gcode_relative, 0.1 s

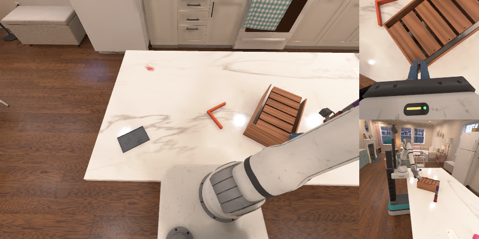R 294 -350 140, 41 25 -88, 42 -91 -6, 6. Base. Head 0 58. Camera -8 150 759, 53 0 -85, 0 -100 0

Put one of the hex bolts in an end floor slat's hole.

G91 G1 X0.0 Y0.0 Z-1.7 A0.0 B0.0 C0.0 S0.0
